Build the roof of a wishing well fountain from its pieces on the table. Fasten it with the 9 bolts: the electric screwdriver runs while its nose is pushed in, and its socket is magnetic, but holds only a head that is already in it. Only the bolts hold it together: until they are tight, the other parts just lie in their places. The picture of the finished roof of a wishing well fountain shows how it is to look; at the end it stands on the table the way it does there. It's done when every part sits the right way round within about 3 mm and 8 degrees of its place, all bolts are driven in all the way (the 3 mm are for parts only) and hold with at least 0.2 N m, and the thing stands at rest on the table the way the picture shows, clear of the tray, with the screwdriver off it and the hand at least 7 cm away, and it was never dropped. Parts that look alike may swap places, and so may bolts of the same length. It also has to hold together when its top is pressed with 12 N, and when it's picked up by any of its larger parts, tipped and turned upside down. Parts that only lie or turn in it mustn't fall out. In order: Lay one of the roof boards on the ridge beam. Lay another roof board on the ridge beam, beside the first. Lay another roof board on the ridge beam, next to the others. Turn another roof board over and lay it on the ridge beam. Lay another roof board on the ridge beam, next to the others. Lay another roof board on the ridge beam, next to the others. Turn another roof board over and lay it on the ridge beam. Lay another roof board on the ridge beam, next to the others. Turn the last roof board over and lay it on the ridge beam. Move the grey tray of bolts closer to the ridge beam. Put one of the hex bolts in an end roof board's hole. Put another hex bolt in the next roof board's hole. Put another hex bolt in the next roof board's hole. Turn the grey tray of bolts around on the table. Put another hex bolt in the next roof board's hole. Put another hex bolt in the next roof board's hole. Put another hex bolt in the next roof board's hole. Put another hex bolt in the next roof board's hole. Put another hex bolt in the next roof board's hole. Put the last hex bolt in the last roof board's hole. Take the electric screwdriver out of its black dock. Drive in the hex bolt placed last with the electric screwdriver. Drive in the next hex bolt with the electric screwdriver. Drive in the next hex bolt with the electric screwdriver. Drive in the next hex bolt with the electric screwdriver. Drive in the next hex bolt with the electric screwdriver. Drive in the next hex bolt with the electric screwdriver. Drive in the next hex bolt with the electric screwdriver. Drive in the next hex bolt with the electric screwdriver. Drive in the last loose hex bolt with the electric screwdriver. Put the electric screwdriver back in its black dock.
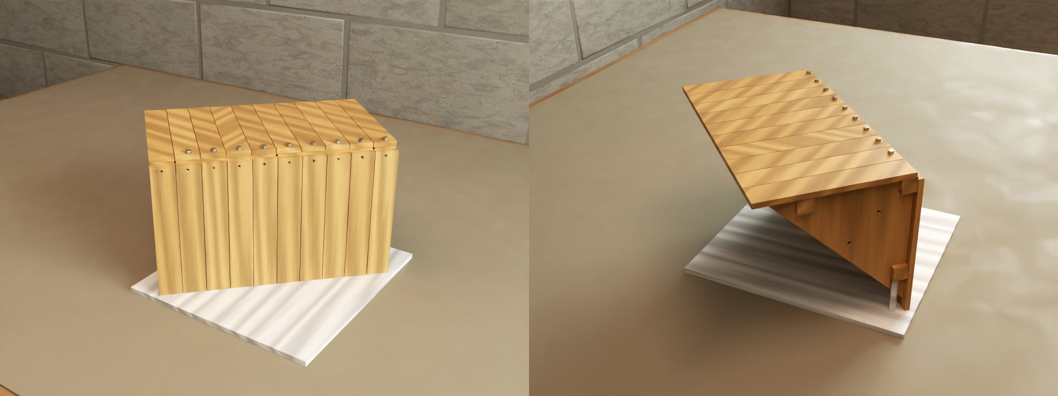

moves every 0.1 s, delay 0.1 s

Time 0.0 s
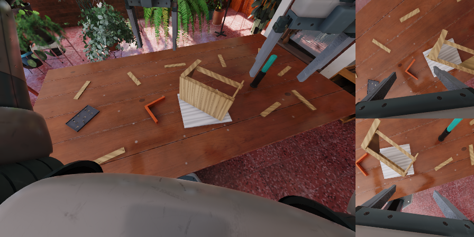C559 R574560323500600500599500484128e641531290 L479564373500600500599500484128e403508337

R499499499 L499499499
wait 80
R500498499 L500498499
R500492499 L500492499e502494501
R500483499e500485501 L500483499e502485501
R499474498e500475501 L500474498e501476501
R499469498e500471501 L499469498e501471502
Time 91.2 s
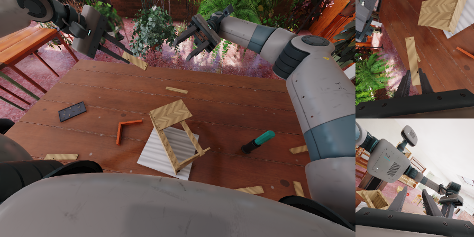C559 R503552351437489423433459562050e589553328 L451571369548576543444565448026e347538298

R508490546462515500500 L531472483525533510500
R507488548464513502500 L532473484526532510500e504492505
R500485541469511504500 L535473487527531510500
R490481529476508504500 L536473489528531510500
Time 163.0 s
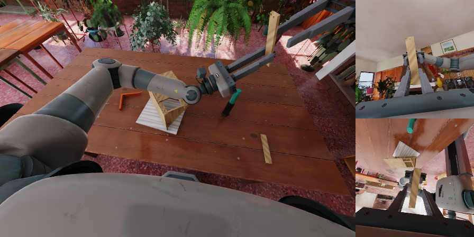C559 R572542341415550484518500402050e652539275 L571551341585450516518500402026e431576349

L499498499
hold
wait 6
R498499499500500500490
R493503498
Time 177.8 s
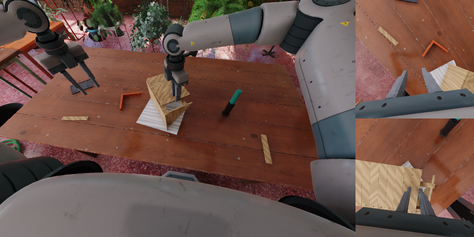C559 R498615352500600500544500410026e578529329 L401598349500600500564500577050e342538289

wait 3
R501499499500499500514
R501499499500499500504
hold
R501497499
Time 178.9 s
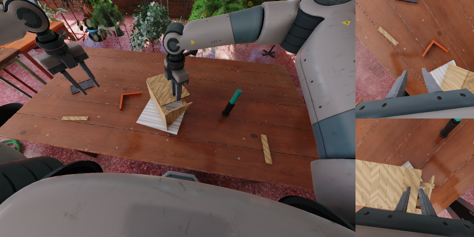C559 R498614352500600500545500411030e578529329 L401598349500600500564500577050e342538289

R500495499
hold
hold
R501499498
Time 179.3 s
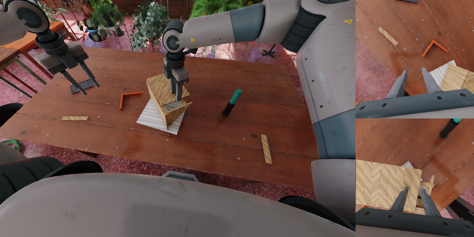C559 R498613352500600500545500411044e578528329 L401598349500600500564500577050e342538289

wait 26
R502496499
R505486499
R512478500
R529476501500498500500
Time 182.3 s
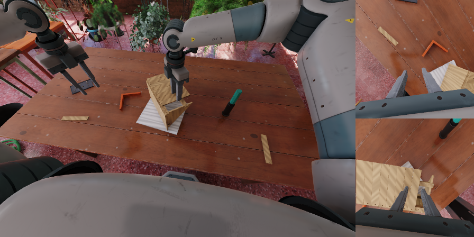C559 R499610352500600500545500411044e580526328 L401598349500600500564500577050e342538289

R546482502500495500506e540490488
R559493502500493500500
R565503500500491500500
R566512497500490500500
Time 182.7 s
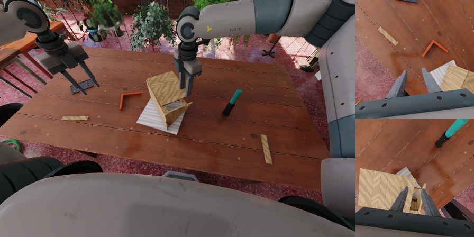C559 R514605353500600500550500413044e596524323 L402598349500600500564500577050e342538289

R566517495500488500500
R565519493500488500500
R564520490500487500500e552514473
R564520486500486500500
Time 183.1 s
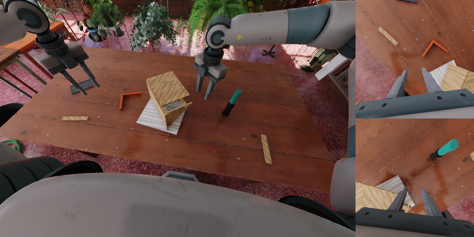C559 R536611351499600500561501421050e615530315 L401598349500600500564500577050e342538288

R564520482500486499500
R562520478500485499500
R561519475500485499500
R560518472500485500500e545513457
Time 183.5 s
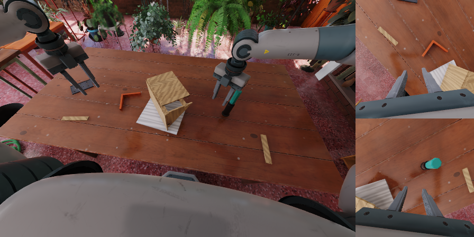C559 R557618345500600501574501433050e632535302 L401598349500600500564500577050e342539289

R559517469499485500500
R558517467499485500500
R557517464500485499500
R556517462500485499500
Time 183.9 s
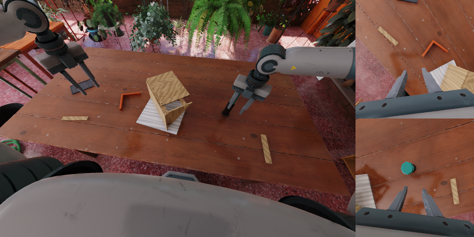C559 R575624336499600500584501445050e644538289 L401598349500600500564500577050e342538289

R555517461500486499500e533511442
R553517460499487500500 Le501498502
R551517459500487500500
R549518458500488500500
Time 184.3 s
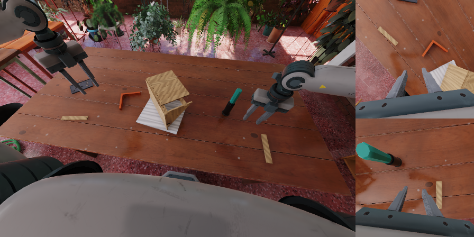C559 R596630322499600500593501462050e658542263 L401597350500600500564500577050e342538289

R548522457500489499500
R545525460499490499500
R540527464499492499500
R532529471500494500500
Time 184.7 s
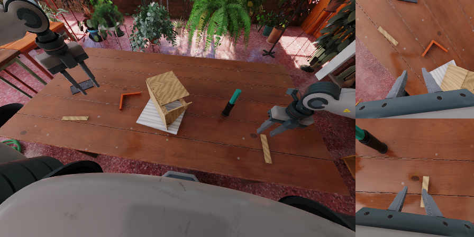C559 R610637309499600500597501474050e663547247 L401598350500600500564500577050e342538289

R523529479500495500500
R514526486
R507521492
R503513496
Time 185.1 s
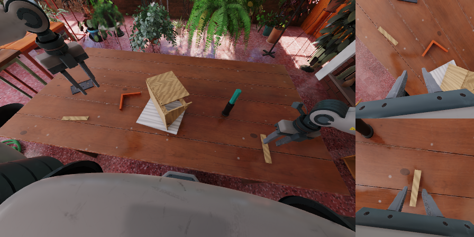C559 R619648301499600500598501481050e665551235 L401598350500600500564500577050e342538289

hold
hold
hold
hold
hold
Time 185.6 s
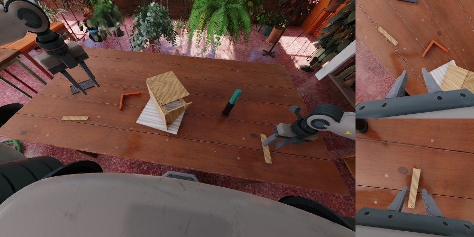C559 R619651300499600500598501480050e665552235 L401598350500600500564500577050e342538289

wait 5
R500499499
hold
hold
hold
hold
R500503499500500500490
R499511499
R498518499
R498519499
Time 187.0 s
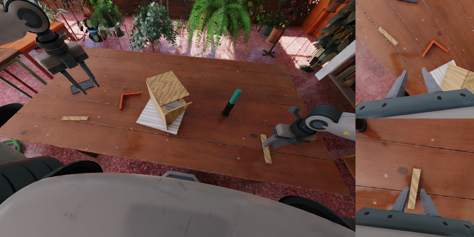C559 R619653300499600500598500480040e665552236 L401598350500600500564500577050e342538289

R498515499
R499508499501501499500
hold
R500500499
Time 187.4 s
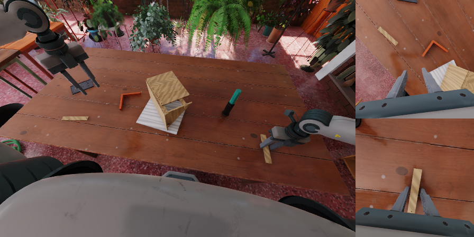C559 R619658300500600500598500480040e664553238 L401598350500600500564500577050e342538289

R500499499500500500500
hold
hold
R500499500500500500460
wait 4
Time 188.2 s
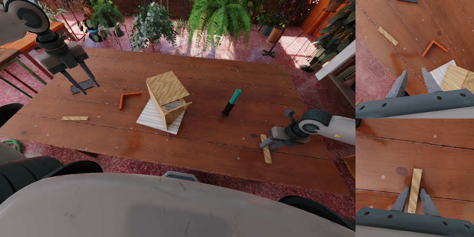C559 R619658300500600500598500480040e664553239 L401598350500600500564500577050e342538289

hold
hold
hold
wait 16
R500494499 L496501499500499500500
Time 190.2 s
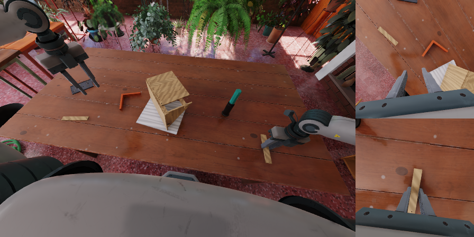C559 R619658300500600500598500480026e664553239 L401598350500600500564500577050e342538289

R499484499 L488506499500498500500
R496469501 L476513499500496500500
R490455503500502500500 L464520498501493500500
R483446505500504500500 L455526498501490500500
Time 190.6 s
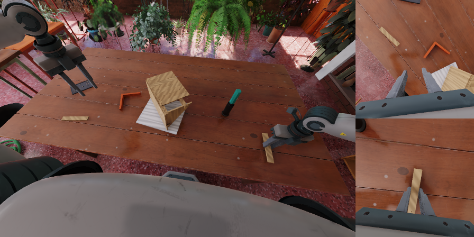C559 R618649301500600500598500479026e664552236 L394601350500600500560500580050e340541285

R474443507500506500500e498483514 L448530498500487500500
R467445510500508500500 L446533498500486500500e491517472
R460448514499509500500e493478538 L445534499500484501500
R455453516499511500500 L445535498500483501500e494517476
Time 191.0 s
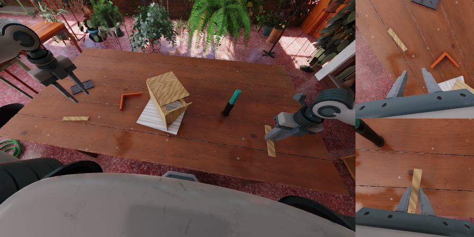C559 R608630305500600501596500471026e664546243 L377612350501600500547500589050e336547275

R450456518499512500500e485473556 L446534499501482501500
R446461519499513500500 L446534499501482501500
R443470518500514501500 L447537498501483501500
R441473520500515501500 L448537497500483501500
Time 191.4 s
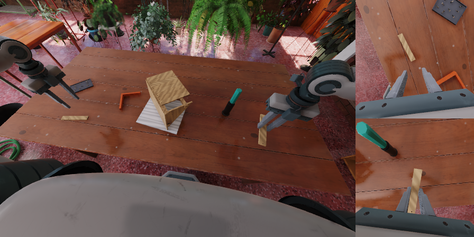C559 R592617310501600500591499459026e660538257 L361622350500600500529500596050e335550270

R440476521500515501500e465475565 L448537497500484500500
R439479522500515501500 L450537498501485500500
R438483522501515501500 L454537498501487501500
R437487522501515501500e452482559 L460535499501489501500
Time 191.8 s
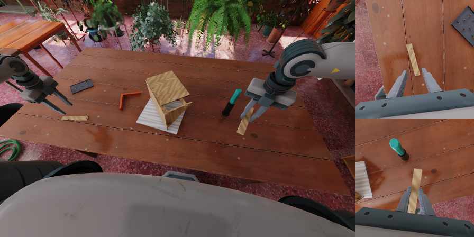C559 R569609319501600500581499441026e645529285 L341638350501600500509500600050e335552267

R437490522501515501500 L468531499501492501500
R437492523500515501500 L476526499501494501500
R437494523500515501500e443489549 L485522499
R437495523500515501500 L491516499
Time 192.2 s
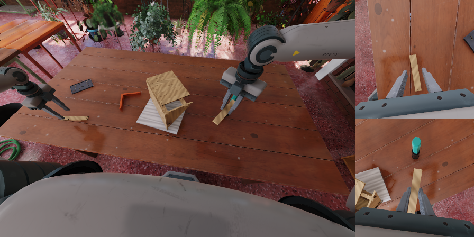C559 R548606328501600499569499427026e627524304 L331648350500600500501500600050e335552269

R437495522501514501500
R437494522501513501500
R437494521501512501500e438493532
R438495521501512501500
